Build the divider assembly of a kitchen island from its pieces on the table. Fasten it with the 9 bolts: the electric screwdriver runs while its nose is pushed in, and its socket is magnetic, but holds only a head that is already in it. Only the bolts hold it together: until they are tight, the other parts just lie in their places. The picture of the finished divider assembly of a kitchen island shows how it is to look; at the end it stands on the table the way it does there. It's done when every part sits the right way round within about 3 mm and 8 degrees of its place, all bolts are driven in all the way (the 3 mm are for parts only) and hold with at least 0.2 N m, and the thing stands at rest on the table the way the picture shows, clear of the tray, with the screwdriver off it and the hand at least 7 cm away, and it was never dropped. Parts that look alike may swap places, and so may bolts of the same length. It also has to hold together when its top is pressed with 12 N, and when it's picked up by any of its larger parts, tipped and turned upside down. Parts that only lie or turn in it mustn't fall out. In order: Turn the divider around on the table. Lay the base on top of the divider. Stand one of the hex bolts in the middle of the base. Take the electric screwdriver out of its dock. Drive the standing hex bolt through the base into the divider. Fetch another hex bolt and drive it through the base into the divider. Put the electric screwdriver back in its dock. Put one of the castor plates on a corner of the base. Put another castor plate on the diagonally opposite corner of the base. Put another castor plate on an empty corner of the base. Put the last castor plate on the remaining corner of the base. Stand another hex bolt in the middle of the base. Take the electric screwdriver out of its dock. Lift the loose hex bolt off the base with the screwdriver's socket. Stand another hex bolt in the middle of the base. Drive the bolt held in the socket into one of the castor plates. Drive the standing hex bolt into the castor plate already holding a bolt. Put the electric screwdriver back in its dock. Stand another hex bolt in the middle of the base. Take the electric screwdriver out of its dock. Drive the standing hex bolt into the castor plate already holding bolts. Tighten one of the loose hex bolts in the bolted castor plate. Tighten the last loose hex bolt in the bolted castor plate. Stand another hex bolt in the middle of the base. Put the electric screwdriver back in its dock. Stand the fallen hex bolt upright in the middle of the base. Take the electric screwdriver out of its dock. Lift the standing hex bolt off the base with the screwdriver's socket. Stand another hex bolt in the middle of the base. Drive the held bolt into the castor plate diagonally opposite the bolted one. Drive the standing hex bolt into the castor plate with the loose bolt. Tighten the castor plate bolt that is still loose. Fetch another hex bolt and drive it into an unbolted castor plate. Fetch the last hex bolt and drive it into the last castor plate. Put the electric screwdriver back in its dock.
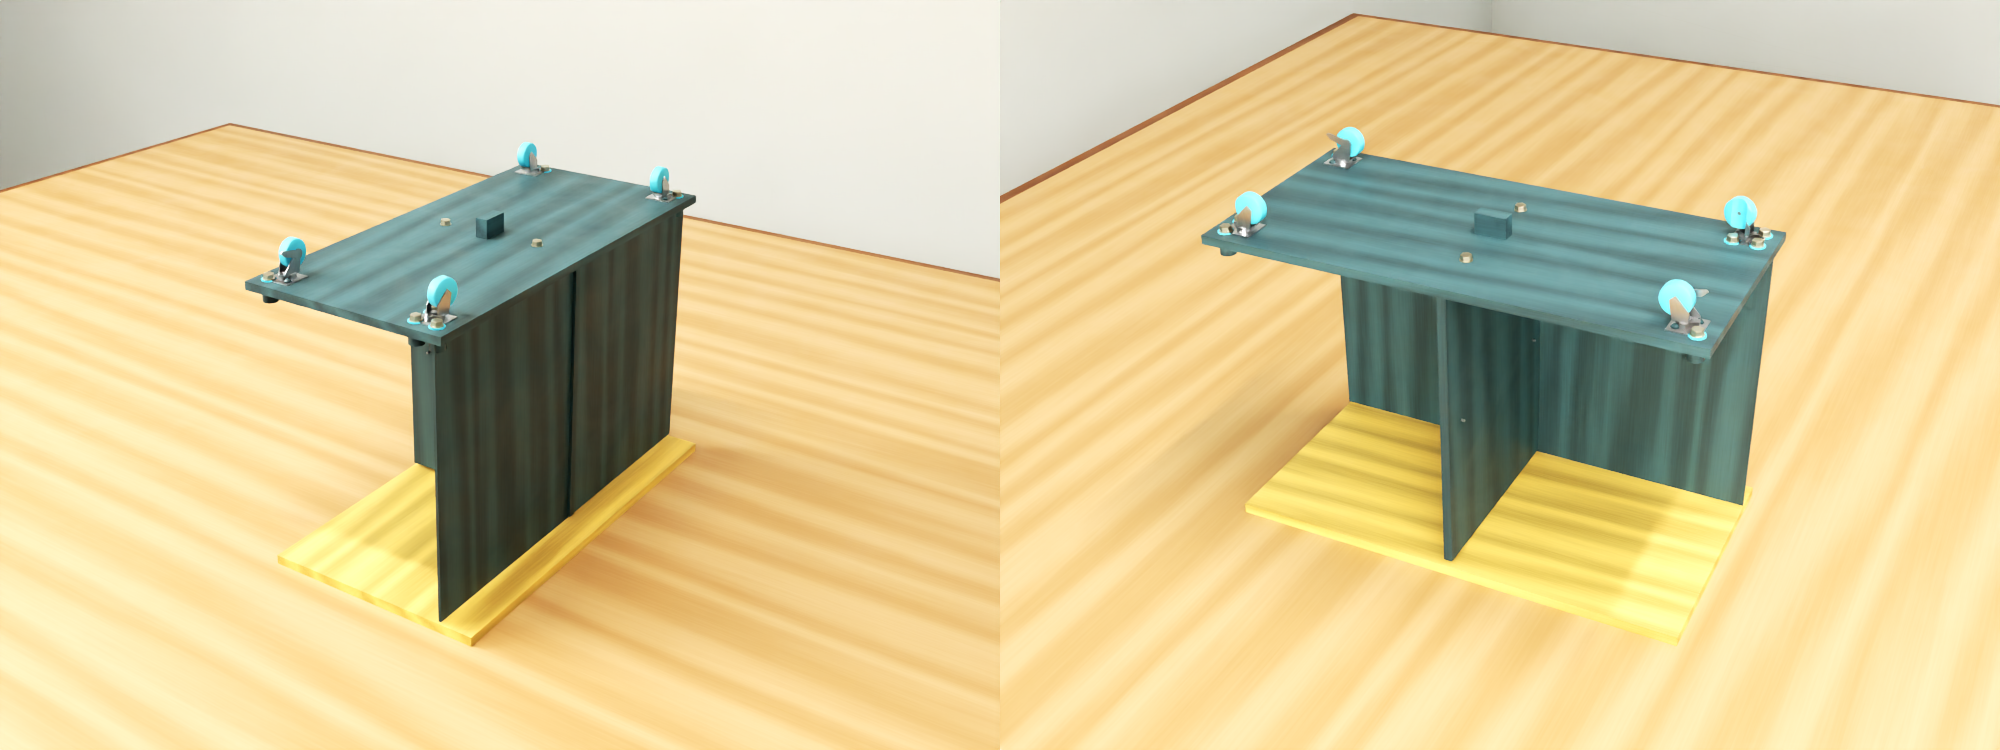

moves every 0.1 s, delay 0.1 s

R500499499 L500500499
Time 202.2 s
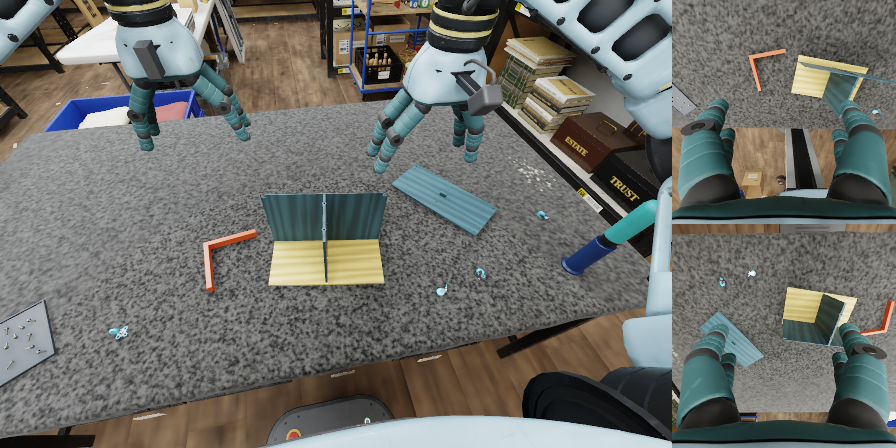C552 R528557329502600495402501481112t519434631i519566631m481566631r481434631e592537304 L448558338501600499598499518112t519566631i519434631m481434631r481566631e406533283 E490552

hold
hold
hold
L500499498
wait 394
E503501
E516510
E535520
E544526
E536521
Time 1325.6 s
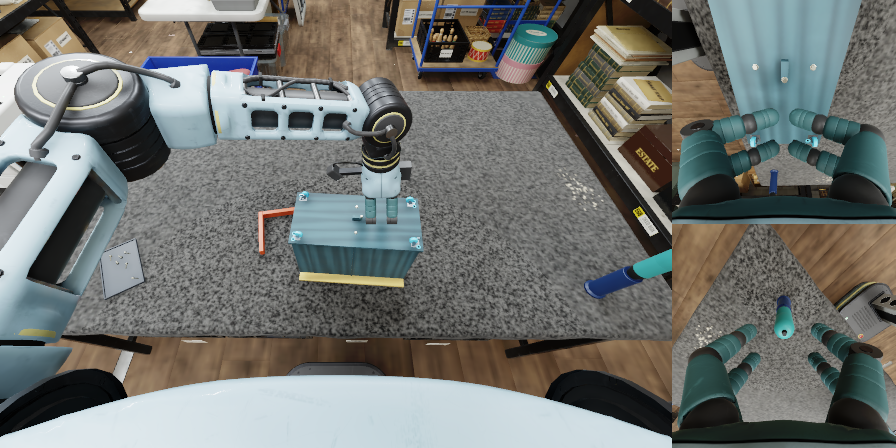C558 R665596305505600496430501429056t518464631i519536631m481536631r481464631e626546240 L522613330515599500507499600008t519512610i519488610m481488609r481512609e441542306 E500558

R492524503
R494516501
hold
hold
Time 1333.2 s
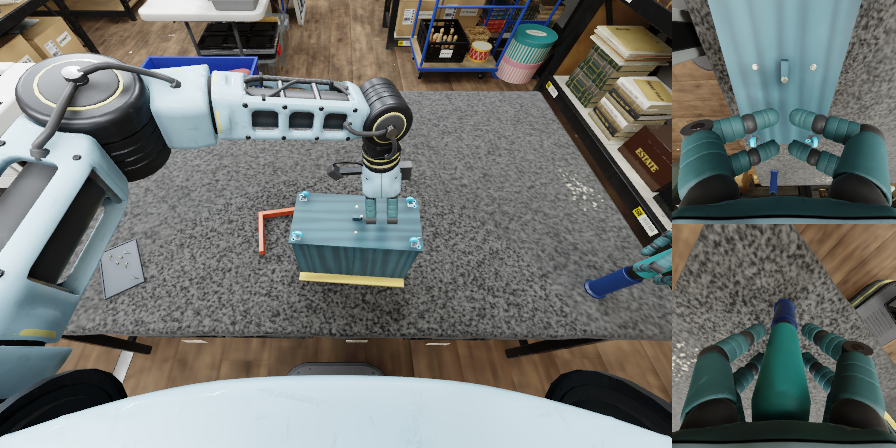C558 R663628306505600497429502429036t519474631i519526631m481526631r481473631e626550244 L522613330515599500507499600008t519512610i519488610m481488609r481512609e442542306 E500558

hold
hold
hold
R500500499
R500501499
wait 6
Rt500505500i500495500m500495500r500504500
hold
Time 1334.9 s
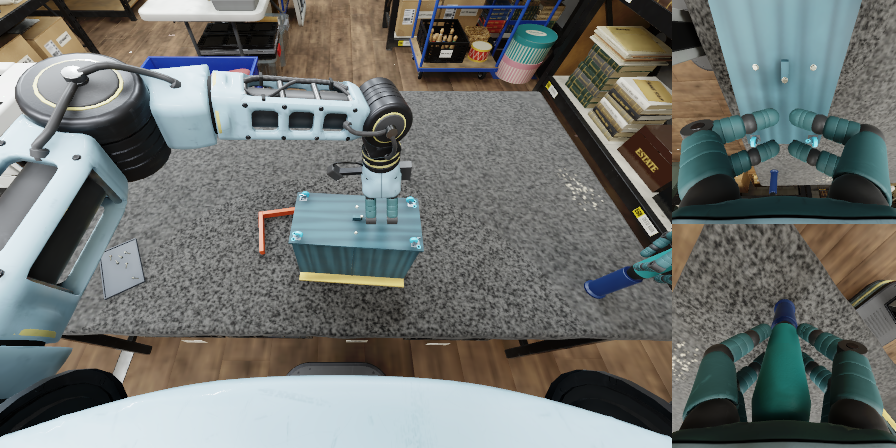C558 R664629307506600497429502429024t519480631i519520631m481520631r481479631e626550244 L522613330515599500507499600008t519512610i519488610m481488609r481512609e442542306 E500558

Rt500507498i500489497m500490497r500510497
Rt500515494i500478490m500478490r500522491
Rt500523489i500466481m500466481r500534482
Rt500525486i500464476m500466478r500533480
Ri500465477m500469480r500530481
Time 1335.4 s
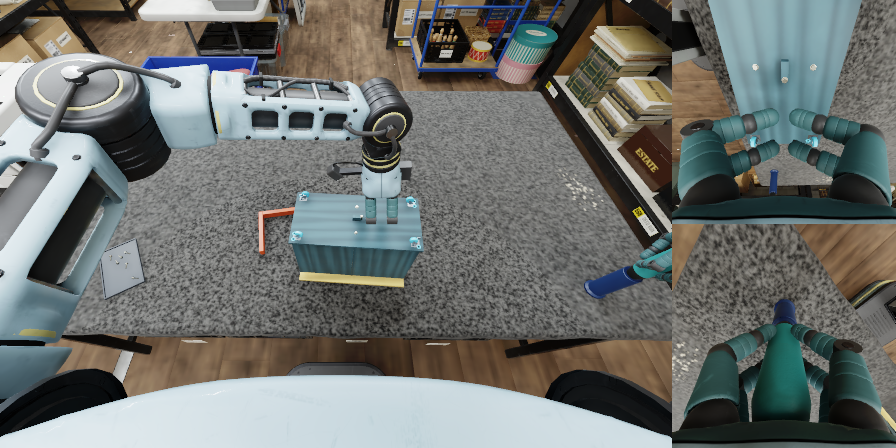C558 R664629307505600497429502429013t519485630i519514630m481512629r481488628e626550244 L522613330515599500507499600008t519512610i519488610m481488609r481512609e442542306 E500558

hold
Rt499523488i500465477
Rt499522488m500469479r500530480
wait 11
R499498499 L498499499
R499488499 L490494500
R499475499m500470479 L480489500
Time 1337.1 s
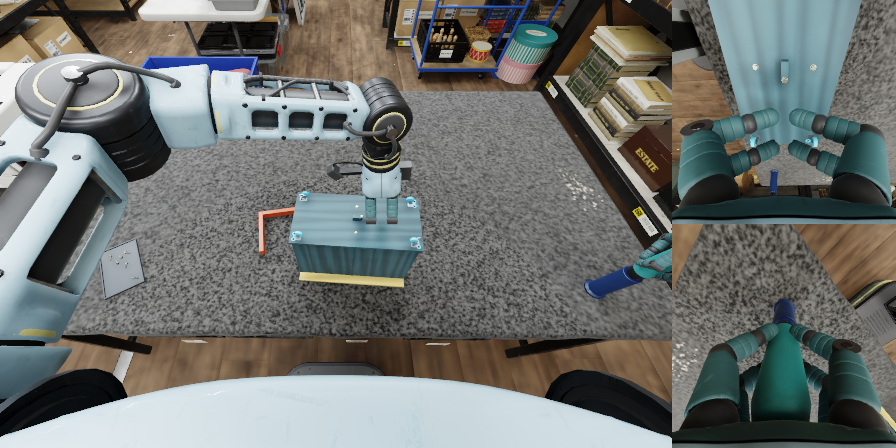C558 R664629306505600497429502429010t520487629i519513629m481510628r481489628e626550244 L522613330515599500507499600008t519512610i519488610m481488609r481512609e442542306 E500558

R498459498 L465480501
R497446498 L453474501
R497440498 L444469502
R497438499 L441468503
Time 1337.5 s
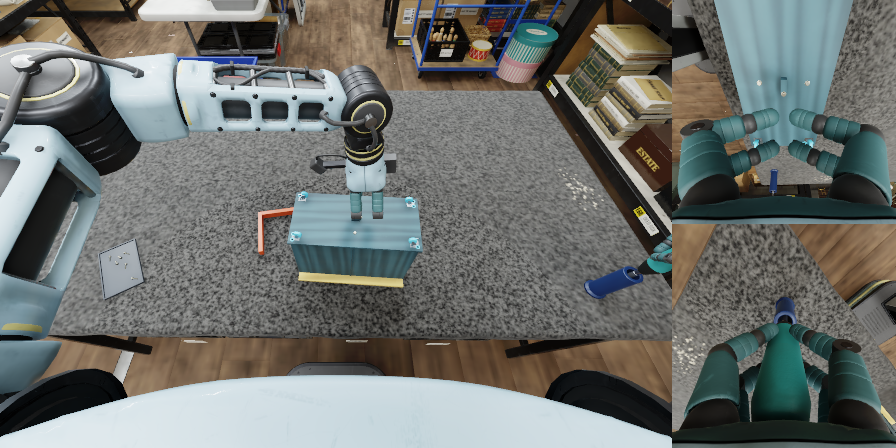C558 R663619306505600497429502429010t520487629i519513629m481509628r481489628e625548241 L513608330515599500507499600008t519512610i519488610m481488609r481512609e432539305 E500558

R497440499 L441472503
R495443500 L441477503
R486446501 L440485503499500500500
R474450503 L438493502499500499500
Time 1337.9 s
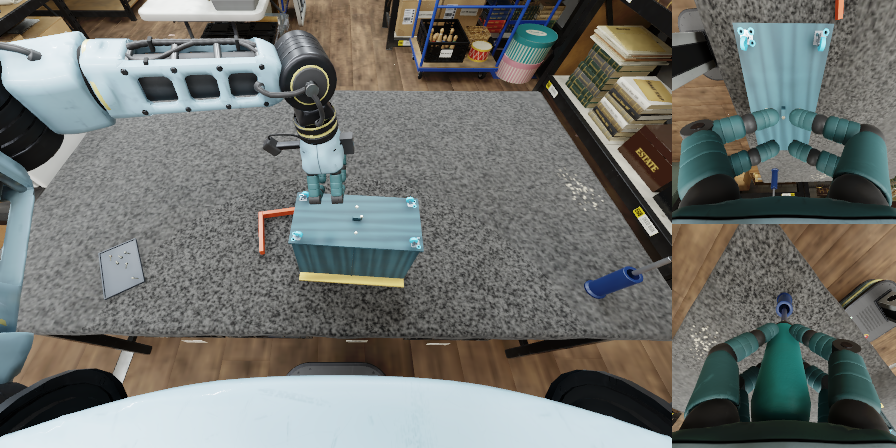C558 R663600306506600497429502429009t520487629i519513629m481509628r481489628e626546239 L495599332516599501507498600008t519512610i519488610m481488609r481512609e416535301 E500558

R459454505 L437503502499500498500
R446458507 L436512502499500497500
R438461508 L437517502499500497500
R435465509 L440518502499500497500e462511471
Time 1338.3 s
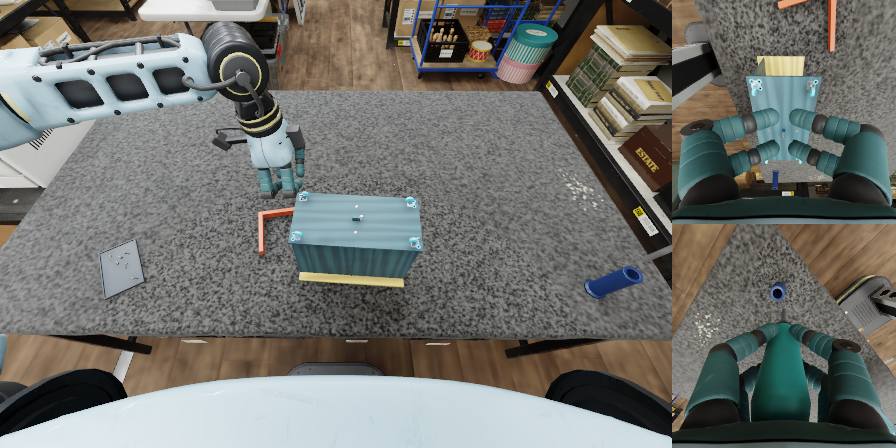C558 R653586308506600498429503429009t521487628i519513629m481509628r481489628e626545237 L476599333518598500507499600008t519512610i519488610m481488609r481512609e400537293 E500558

R435467509e500502511 L450516501
R436469509 L461514501500500498500e479507480
R436473510 L475510500
R436476510
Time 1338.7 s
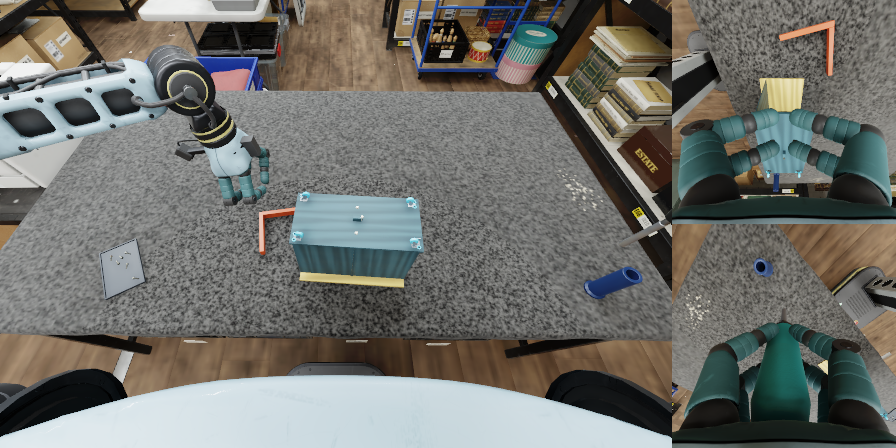C558 R633576311506600498429503430009t521488628i519513629m481508628r481489628e626545238 L460604334521598499507499600008t519512610i519488610m481488609r481512609e390541285 E500558

R437483509i500467478
R438489508
R439495509
R439499510
